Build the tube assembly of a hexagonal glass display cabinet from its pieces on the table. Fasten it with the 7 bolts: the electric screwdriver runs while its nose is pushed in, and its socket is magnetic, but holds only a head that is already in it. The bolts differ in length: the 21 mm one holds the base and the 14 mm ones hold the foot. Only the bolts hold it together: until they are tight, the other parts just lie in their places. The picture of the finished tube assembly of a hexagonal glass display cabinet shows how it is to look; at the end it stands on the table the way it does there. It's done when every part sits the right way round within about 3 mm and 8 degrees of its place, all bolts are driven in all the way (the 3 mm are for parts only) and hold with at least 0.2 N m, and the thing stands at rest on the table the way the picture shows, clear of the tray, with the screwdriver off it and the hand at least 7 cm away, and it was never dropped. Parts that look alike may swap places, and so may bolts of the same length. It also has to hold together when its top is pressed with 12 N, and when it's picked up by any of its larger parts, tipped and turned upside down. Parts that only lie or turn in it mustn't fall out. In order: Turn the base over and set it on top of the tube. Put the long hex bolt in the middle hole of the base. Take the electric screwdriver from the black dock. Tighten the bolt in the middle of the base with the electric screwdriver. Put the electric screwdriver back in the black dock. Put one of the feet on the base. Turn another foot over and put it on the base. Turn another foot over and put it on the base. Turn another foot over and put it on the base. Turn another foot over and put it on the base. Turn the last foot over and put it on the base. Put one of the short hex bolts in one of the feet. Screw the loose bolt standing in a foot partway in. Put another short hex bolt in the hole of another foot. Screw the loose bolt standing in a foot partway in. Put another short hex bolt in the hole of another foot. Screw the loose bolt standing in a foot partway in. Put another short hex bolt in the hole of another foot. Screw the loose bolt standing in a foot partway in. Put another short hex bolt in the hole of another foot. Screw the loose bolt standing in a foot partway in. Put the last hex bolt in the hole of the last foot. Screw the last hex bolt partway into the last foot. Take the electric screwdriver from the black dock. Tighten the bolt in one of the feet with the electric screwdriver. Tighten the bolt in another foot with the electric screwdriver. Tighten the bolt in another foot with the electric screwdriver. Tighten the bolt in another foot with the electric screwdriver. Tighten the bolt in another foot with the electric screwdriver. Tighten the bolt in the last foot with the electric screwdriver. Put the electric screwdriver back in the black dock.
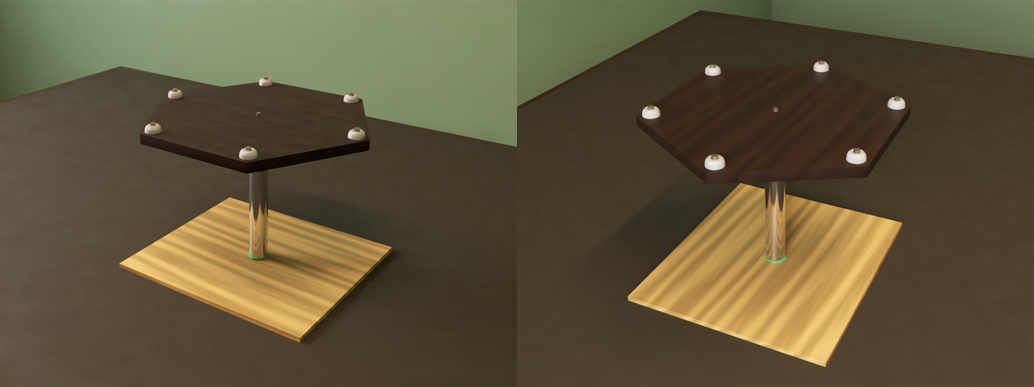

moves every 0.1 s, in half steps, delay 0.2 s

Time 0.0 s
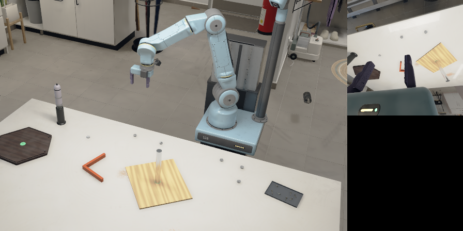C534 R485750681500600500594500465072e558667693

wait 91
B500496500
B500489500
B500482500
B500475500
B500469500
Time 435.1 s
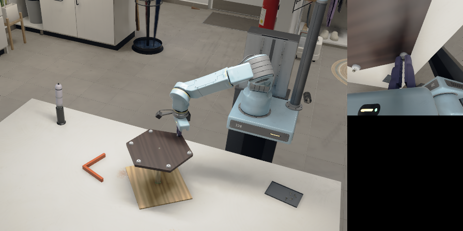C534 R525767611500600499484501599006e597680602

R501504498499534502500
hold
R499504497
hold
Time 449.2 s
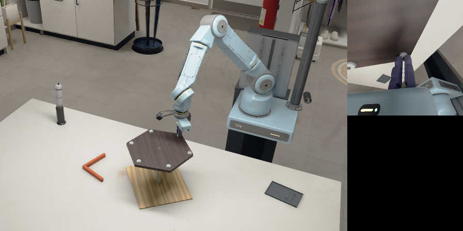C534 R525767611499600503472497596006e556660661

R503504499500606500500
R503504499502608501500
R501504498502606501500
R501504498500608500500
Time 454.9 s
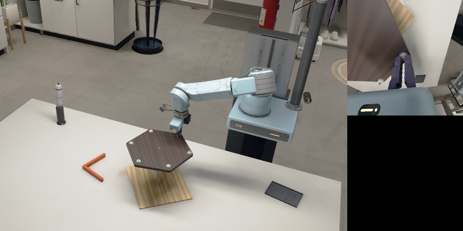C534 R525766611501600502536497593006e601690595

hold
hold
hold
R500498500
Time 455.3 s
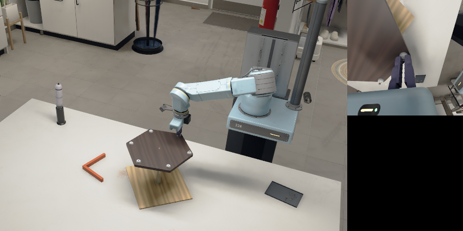C534 R525766611501600502536497593006e601690595

R500500500
R500502500500500500514
R500502500500500500512
hold
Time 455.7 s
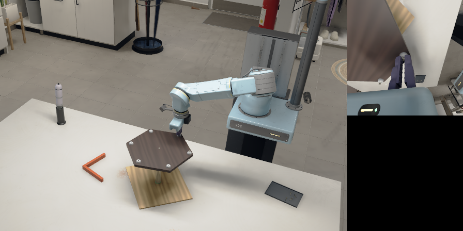C534 R525766611501600502536497593006e601690595

hold
hold
R501500503
R503500506
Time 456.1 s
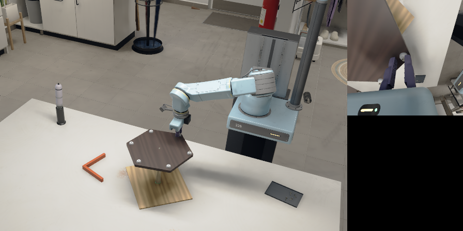C534 R525767611501600502536497593018e601690595

hold
hold
hold
hold
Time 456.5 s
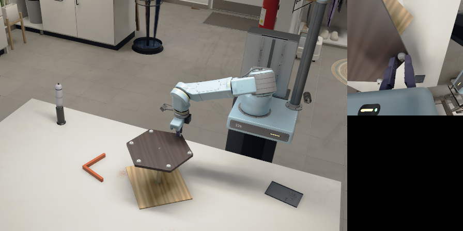C534 R526767612501600502536497593018e601690596

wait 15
R499498502500490500500
R501500503500468500500
R500500504500444500500
R496500503500418500500
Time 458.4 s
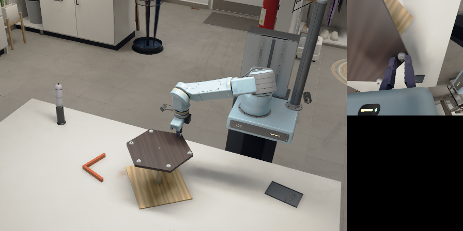C534 R526766612501600502533497594018e601689596

R494500499500400500500
R492500498500394500500
R493498496500392500500
R494498494500394500500
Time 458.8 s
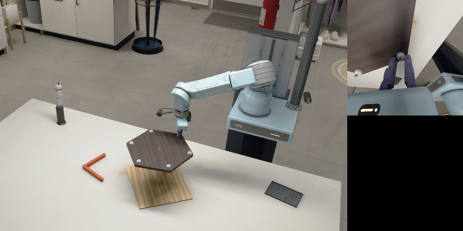C534 R525767612499600503478497597018e599681601

R495500493500394500500
R495500493500398500500
R497498494500396500500
R499498493500394500500
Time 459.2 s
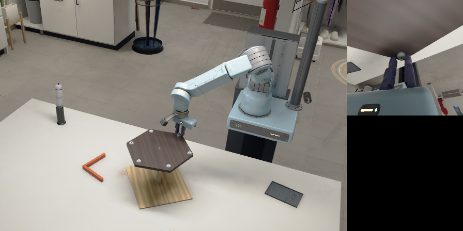C534 R524767611497600501414497551018e594671609

R502500492500394500500
R502500492501394498500
R504500493501394498500
R504500493500394500500
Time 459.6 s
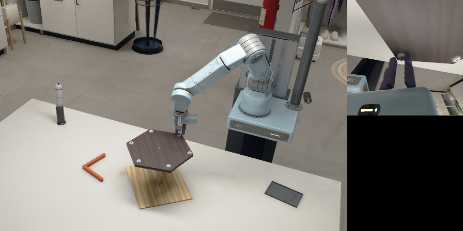C534 R524767609497600499403496474018e588664619

R506500494500396500500
R506500497500396500500
R508500498500394500500
R509500500500394500500
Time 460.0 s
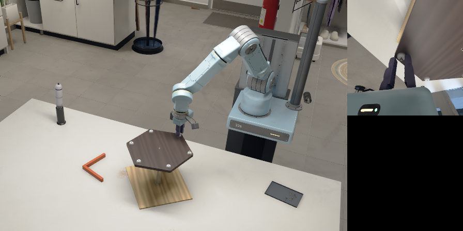C534 R525767608499600497451497413018e582660628

R509500500500396500500
R508500502500396500500
R507500504500396500500
R506498506500396500500
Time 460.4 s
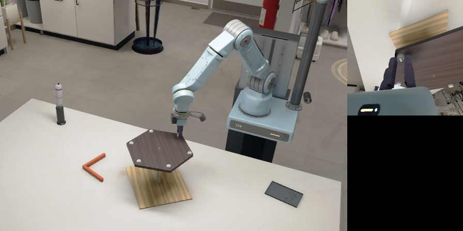C534 R526767608501600497529497404018e576657636

R505500507500394500500
R504500509500394500500
R502500508500394500500
R500500509500396500500
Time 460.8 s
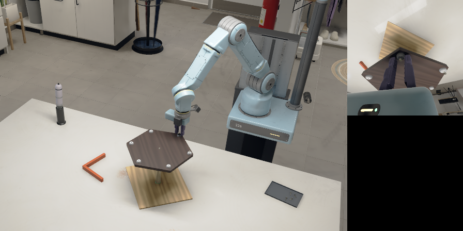C534 R528767609503600498588497453018e571656643

R498502508500394500500
R498500508500396500500
R496500507500398500500
R494500506500394500500
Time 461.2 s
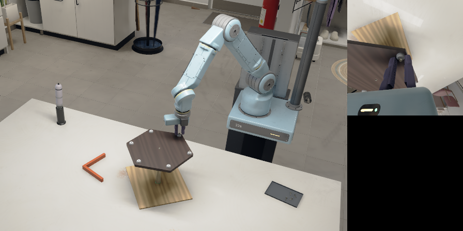C534 R528767611503600501595497532018e566656649

R493500505500394500500
R494500503500394500500
R493500501500396500500
R491500500500396500500
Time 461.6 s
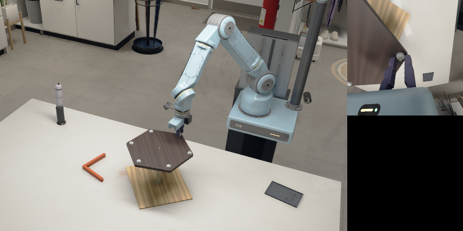C534 R526767612501600503544497590018e562657655

R491500500500406500500
R494502499501426498500
R496502498501452498500
R498500499500480500500
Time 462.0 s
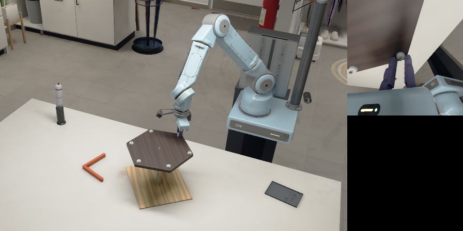C534 R525766612499600503469497595018e557659661

hold
R500500500500500500500
hold
hold
